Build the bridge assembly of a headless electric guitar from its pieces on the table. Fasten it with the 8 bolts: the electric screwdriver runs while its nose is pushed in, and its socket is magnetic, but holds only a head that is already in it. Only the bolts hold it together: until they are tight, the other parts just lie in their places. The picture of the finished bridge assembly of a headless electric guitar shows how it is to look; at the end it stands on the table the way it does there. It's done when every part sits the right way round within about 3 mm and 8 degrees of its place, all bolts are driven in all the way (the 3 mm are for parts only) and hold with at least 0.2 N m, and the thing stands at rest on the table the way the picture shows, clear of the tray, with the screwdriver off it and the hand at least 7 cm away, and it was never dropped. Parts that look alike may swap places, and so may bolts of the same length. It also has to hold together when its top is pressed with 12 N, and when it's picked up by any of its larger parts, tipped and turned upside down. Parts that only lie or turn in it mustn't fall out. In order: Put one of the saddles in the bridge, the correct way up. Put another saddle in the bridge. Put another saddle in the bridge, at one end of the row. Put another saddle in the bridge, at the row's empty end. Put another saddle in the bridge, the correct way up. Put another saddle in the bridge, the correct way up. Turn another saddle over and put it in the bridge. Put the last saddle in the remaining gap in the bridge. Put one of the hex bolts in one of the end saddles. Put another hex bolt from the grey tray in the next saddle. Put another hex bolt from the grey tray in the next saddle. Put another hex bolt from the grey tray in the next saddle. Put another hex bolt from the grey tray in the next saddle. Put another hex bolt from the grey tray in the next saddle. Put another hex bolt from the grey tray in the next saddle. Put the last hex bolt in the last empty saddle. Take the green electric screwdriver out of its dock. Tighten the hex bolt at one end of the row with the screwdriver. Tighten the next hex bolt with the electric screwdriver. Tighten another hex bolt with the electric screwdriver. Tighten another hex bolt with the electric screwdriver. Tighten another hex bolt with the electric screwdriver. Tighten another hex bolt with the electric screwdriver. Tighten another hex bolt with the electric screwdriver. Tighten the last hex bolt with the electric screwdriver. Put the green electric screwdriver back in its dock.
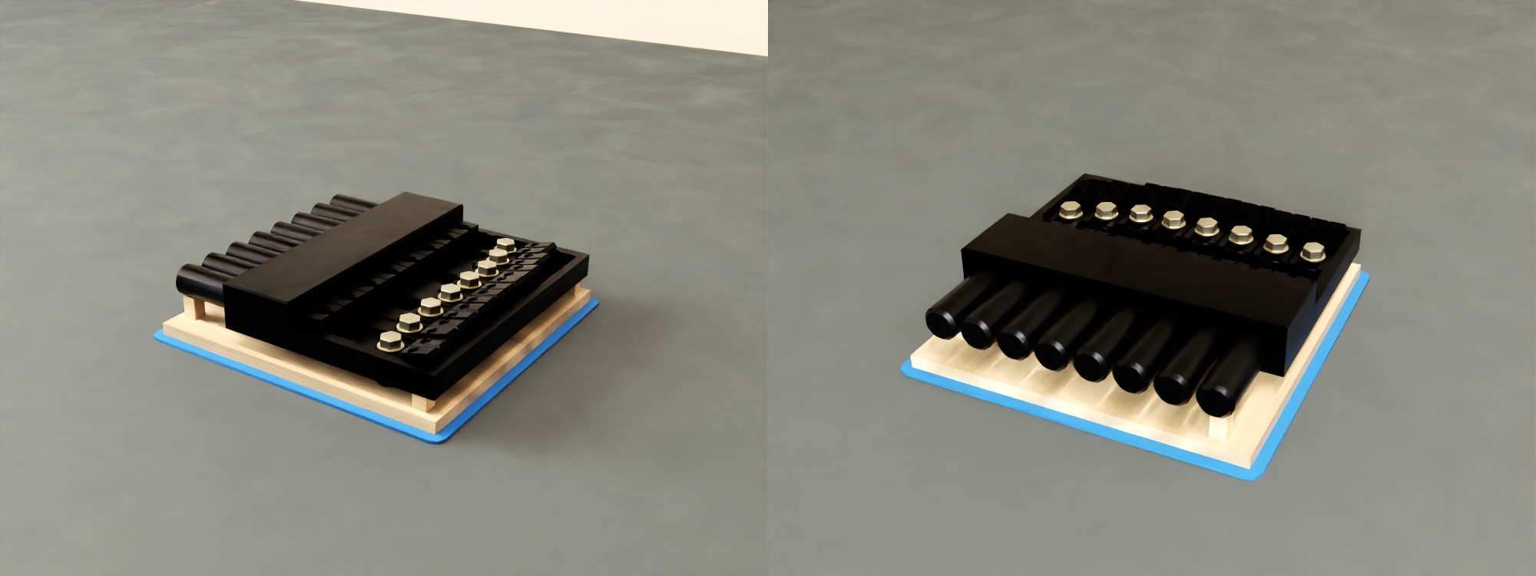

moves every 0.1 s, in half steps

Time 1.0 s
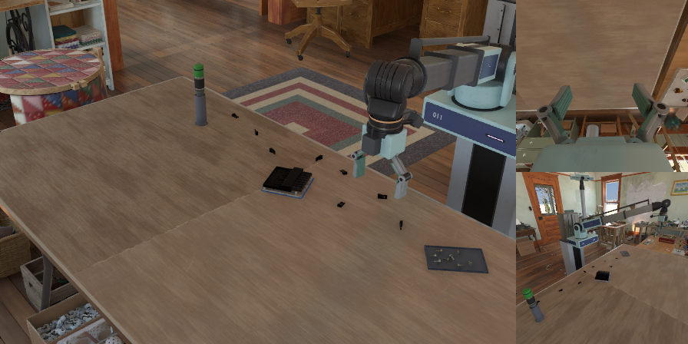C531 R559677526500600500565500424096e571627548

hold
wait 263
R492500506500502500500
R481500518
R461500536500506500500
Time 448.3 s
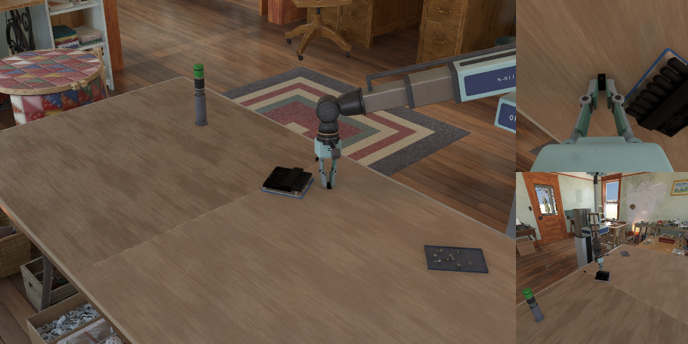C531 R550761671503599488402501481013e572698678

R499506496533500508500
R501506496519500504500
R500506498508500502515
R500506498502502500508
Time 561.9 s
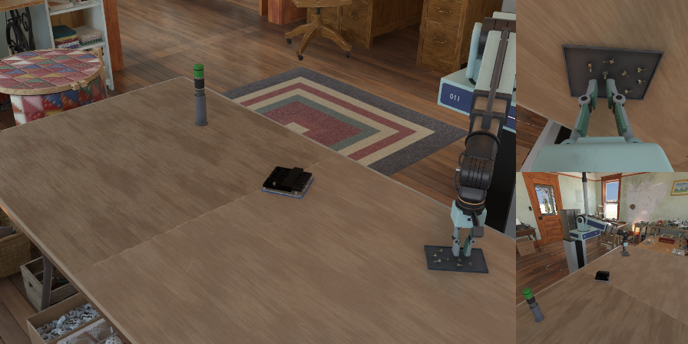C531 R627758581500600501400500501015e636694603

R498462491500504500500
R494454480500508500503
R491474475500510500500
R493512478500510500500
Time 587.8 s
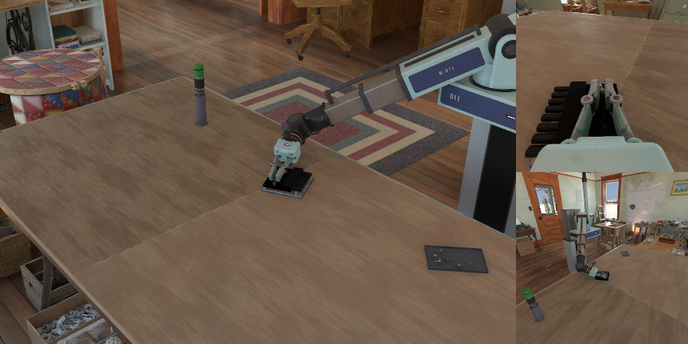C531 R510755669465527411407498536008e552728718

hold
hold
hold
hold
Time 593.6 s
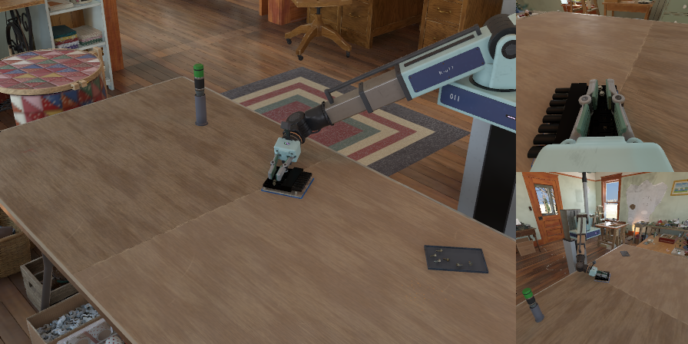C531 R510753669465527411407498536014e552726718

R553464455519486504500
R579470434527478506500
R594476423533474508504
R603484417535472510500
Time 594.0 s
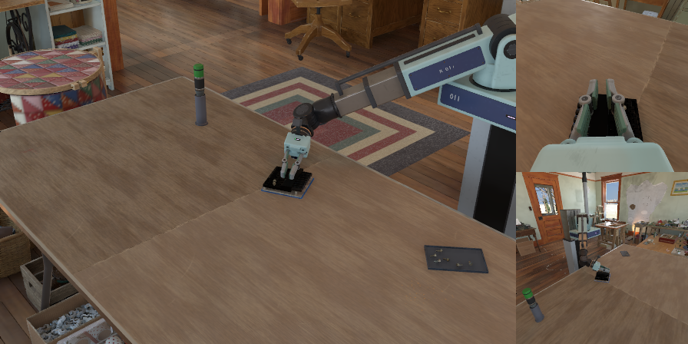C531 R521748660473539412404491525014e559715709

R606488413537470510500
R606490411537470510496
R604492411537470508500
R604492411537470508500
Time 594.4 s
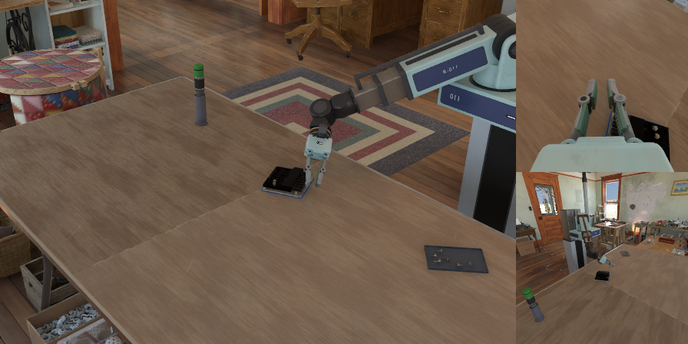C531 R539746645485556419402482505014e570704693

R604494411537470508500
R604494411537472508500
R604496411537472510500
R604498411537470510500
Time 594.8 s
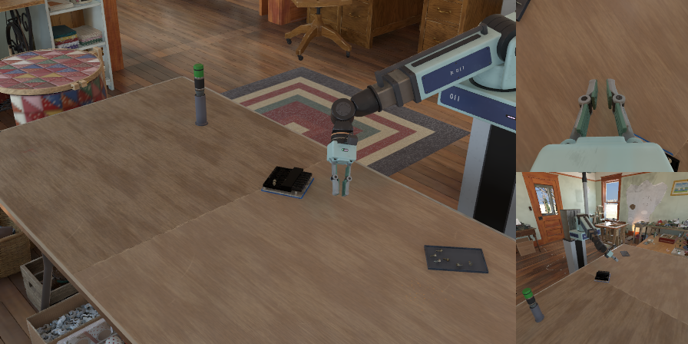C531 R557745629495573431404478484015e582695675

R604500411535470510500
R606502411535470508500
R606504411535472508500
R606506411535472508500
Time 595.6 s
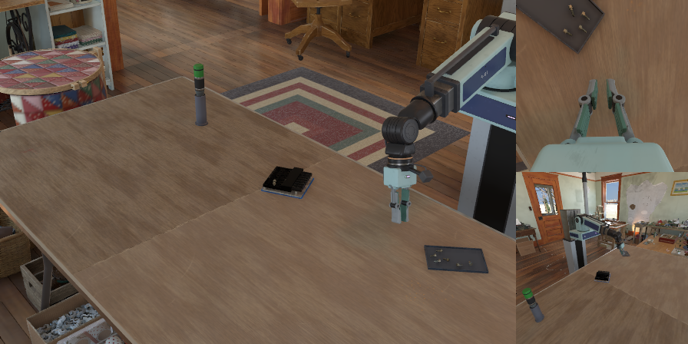C531 R592747598504595468419484444015e607687634

R602516414535472508500
R601520416535472508500
R601524418533474508500
R589534426529476507500
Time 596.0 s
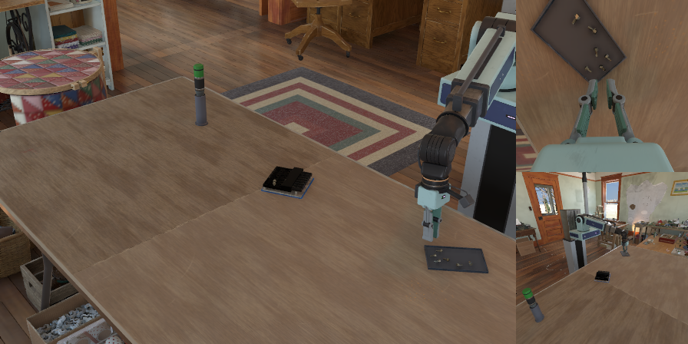C531 R610750584502599489430493429015e621687612

R573542439523480505500
R546542459516486504500
R526538477
R510526492
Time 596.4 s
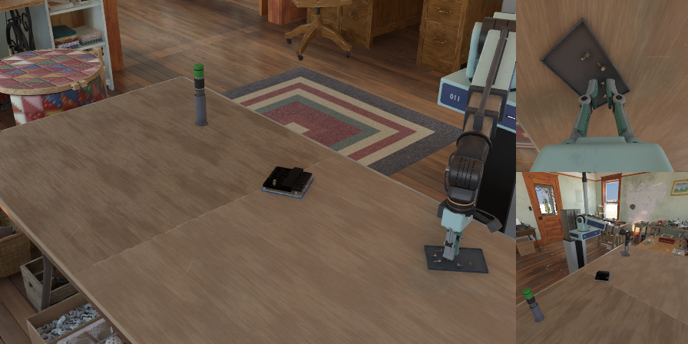C531 R619757576499600500437500422015e629693598

hold
hold
hold
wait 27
R498502500500504500500
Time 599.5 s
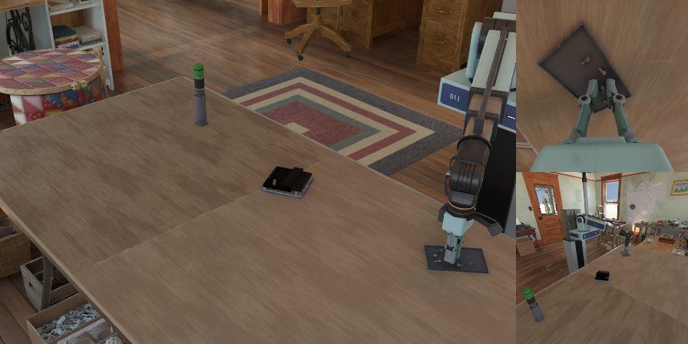C531 R620758575500600500437500422015e629695598

R498508500498510500500
R498512500498512500500
R500514500
R500512500
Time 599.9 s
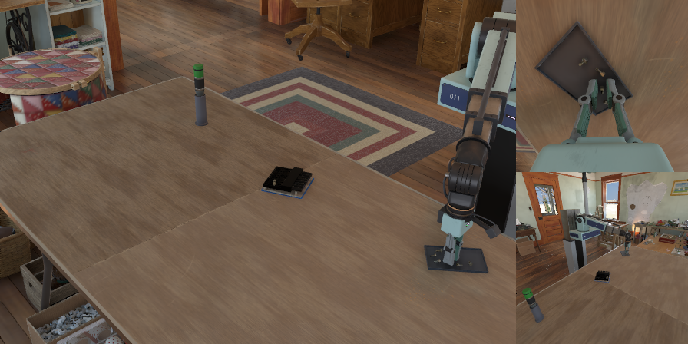C531 R619760575500600499433499425015e629696598

R500508500500502500500
hold
R500502500
hold
R500502500500500500492
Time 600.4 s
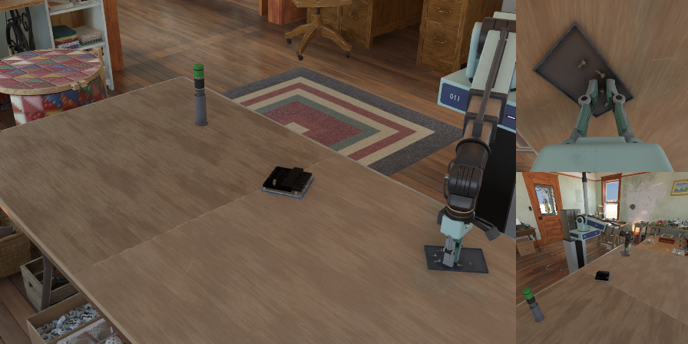C531 R619761575500600499432499426015e629697598

R500500500
hold
hold
hold
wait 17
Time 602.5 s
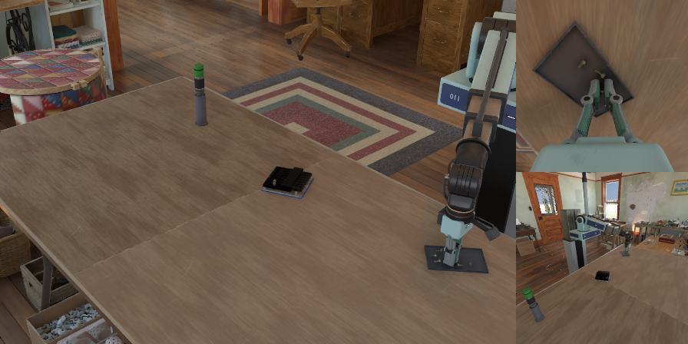C531 R619761575500600499432499426008e629697598

R500492500
R498476502
R485460513494504499500
R464450531486510497500
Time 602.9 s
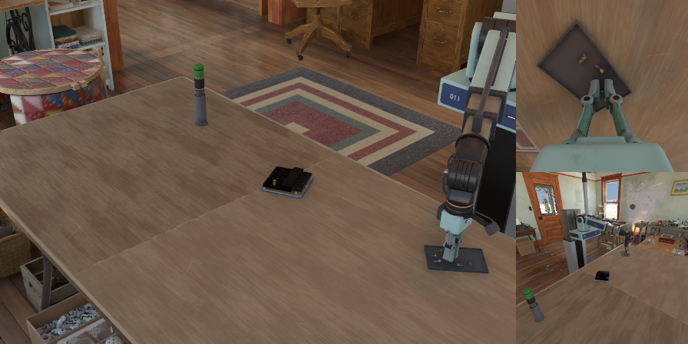C531 R618757576500600498432498427008e628694599

R439450554479516495500
R420456570473520494500
R410466580467522492500
R405472585464524494500
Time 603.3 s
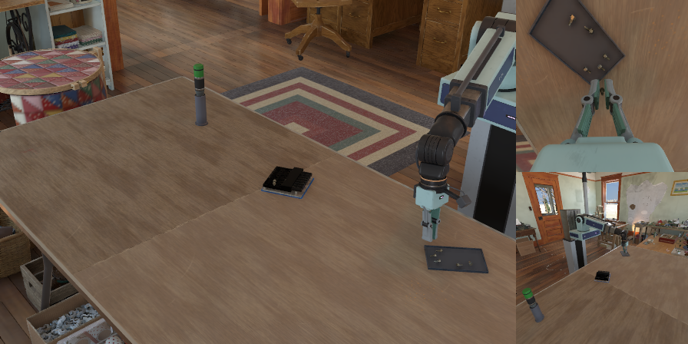C531 R607750586503599484425491435008e618688616

R402478586464526494500
R400482588464526494500
R400484588464526494500
R400486588464526494500
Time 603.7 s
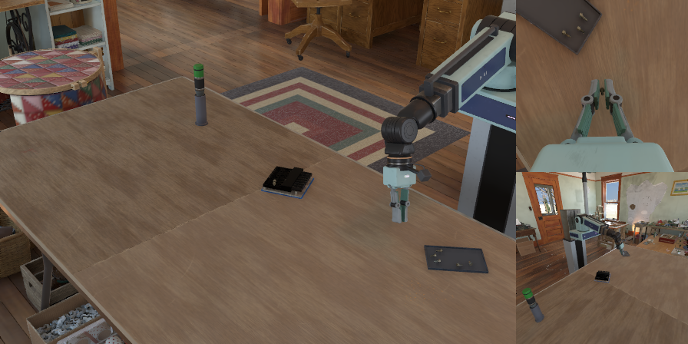C531 R588746603503592460414482452008e606687639

R402488586464526494500
R402492586464526494500
R402494588466526494500
R402494588467526492500
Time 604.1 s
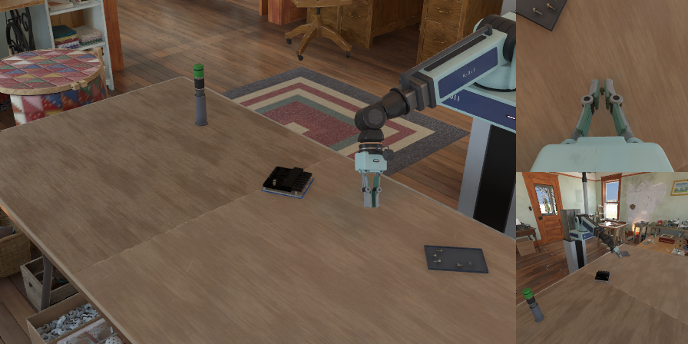C531 R573745616500583444408478468008e594691660

R400494588465526492500
R400496588464526494500
R399500590464526494500
R401500592464526494500
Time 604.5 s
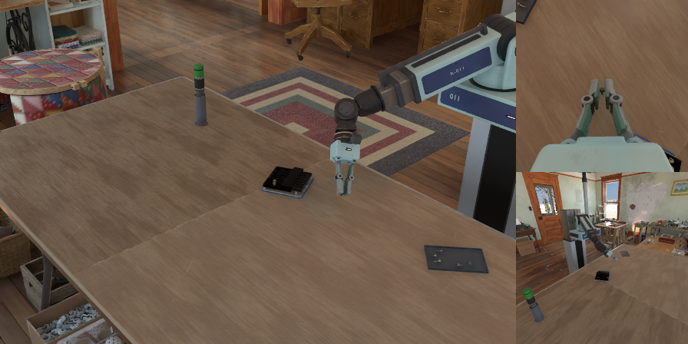C531 R554744633492567426403477489008e583696678

R401502592465526492500
R401504592465526492500
R401504592464526494500
R401508592463526493500
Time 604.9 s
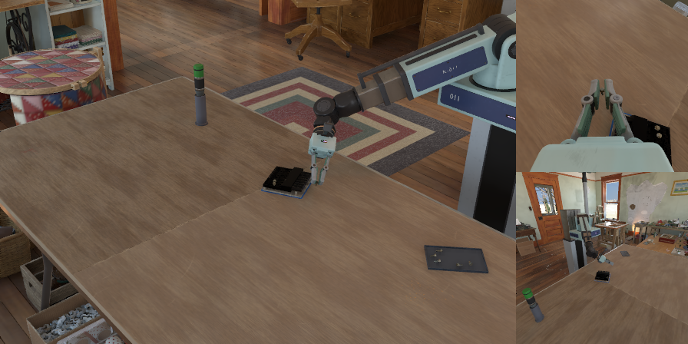C531 R538745649483551416402482509008e571705696

R401508592463526493500
R399510590463526492500
R404514587465526492500
R409516582467524492500
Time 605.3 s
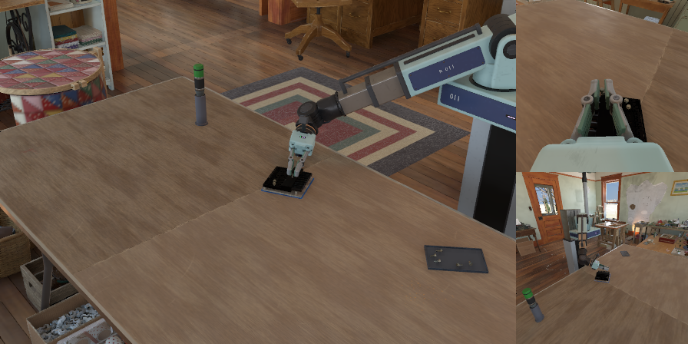C531 R521747664472533410404490527008e560716712

R422522570473520494500
R439526554479516495500
R459528534486510497500
R480528518492506498500
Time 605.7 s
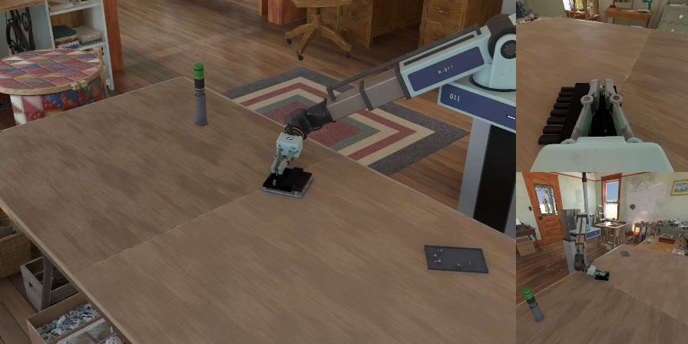C531 R511750673465523409406496535008e553726721

R493522505
R498512500
hold
R500502500
hold
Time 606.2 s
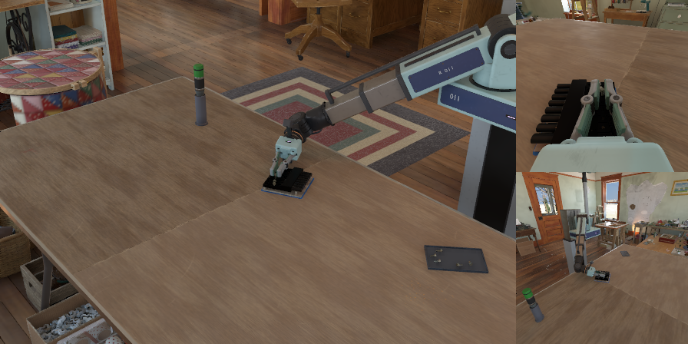C531 R511753673464522409407497536008e553729722

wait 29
R498504500
R498506500500500498500
R498506500
R498506500
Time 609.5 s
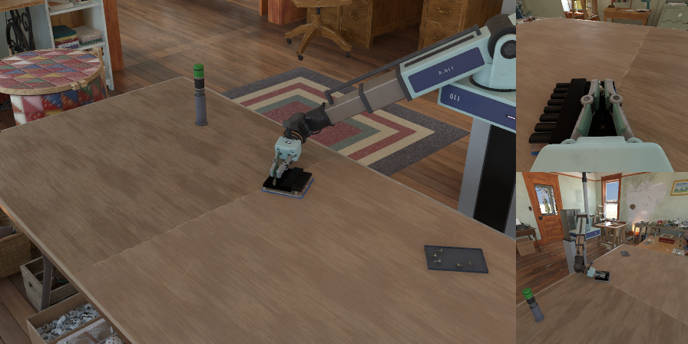C531 R510754673464522409407497536008e552729722

hold
R500504500
hold
R500502500
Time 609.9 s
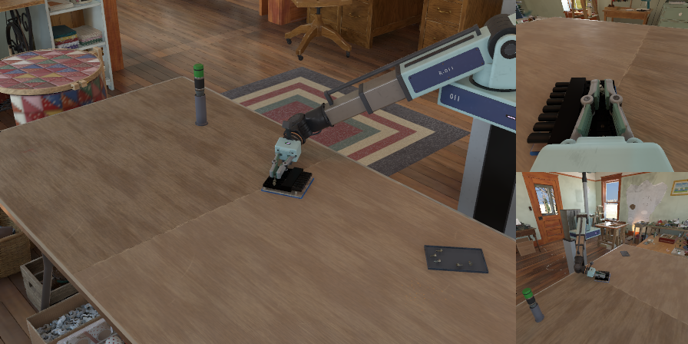C531 R510755673464522409407498536008e552730722

R500502500
R500504500
hold
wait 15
R500500500500500500505
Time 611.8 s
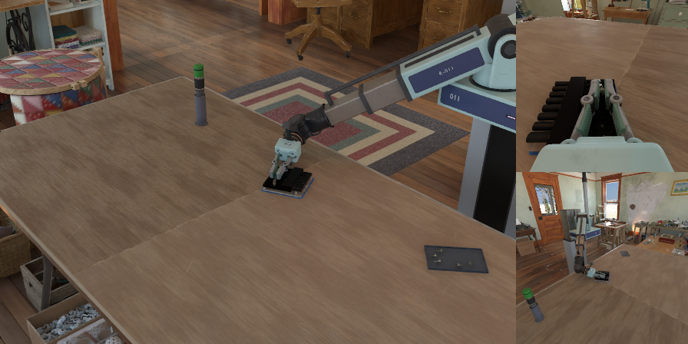C531 R510755673464522409407498536008e552730722

hold
hold
hold
hold
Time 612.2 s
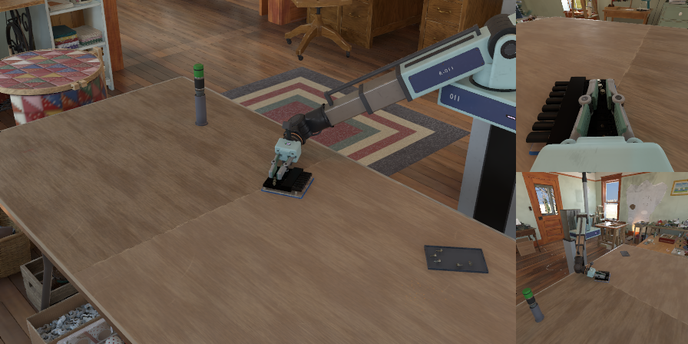C531 R510755673464522409407498536013e552730722

hold
hold
hold
hold
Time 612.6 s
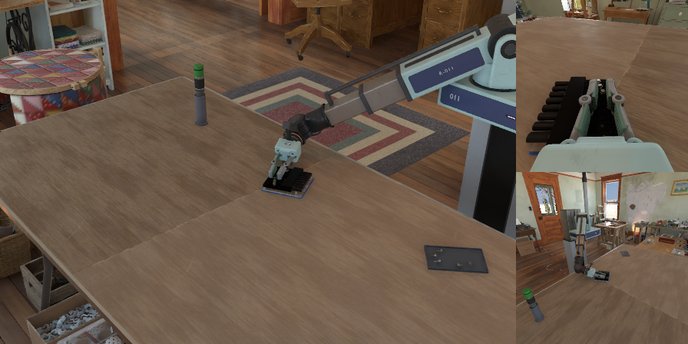C531 R510755673464522409407498536014e552730722

hold
hold
hold
hold
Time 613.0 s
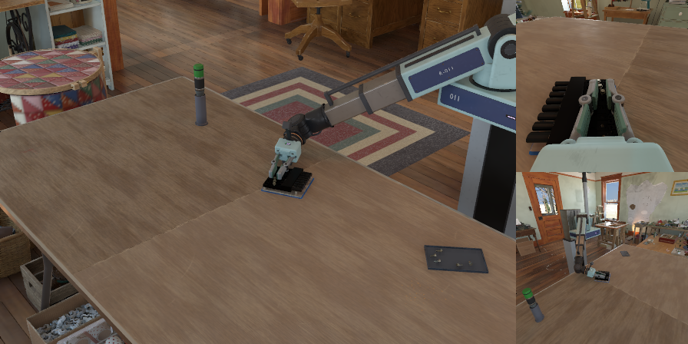C531 R510755673464522409407498536014e552730722

hold
hold
hold
hold
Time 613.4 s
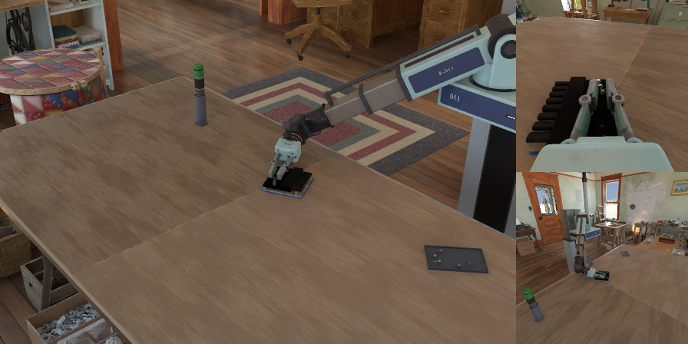C531 R510755673464522409407498536014e552730722

hold
hold
hold
hold
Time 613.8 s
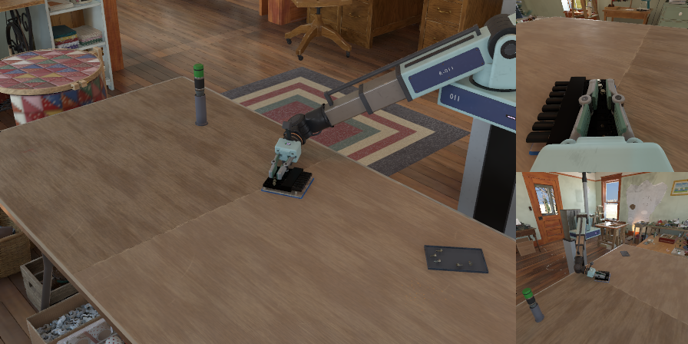C531 R510755673464522409407498536014e552730722

hold
hold
hold
hold
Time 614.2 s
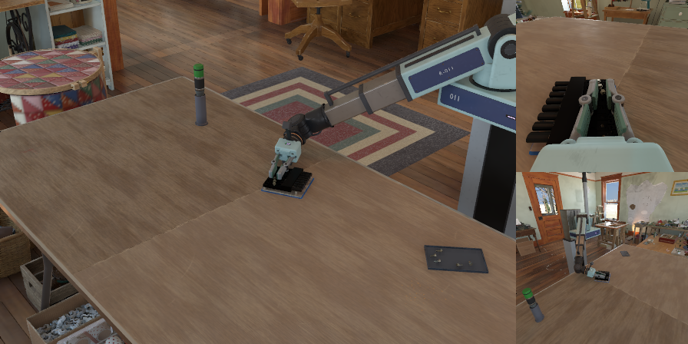C531 R510755673464522409407498536014e552730722

hold
hold
hold
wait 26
R500496500
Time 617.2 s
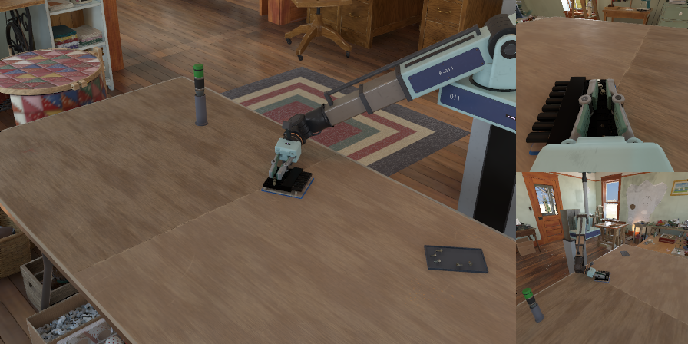C531 R510755673464522409407498536014e552730722

R502482498
R508468494504500499500
R525464479516498493500
R545466463527498490500
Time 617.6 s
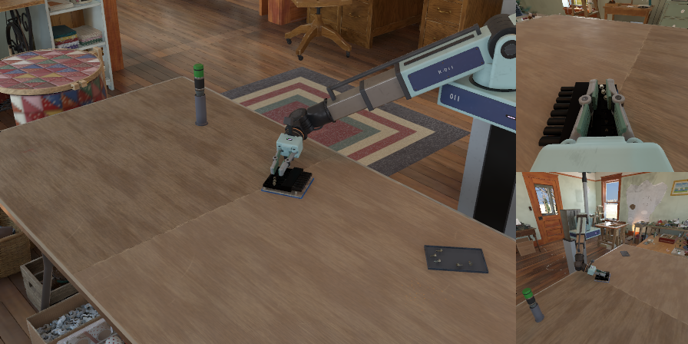C531 R512750671465527410407498535014e553725720

R563474447536496486500
R573478439542496485504
R579484434545496484500
R582486430545496484500
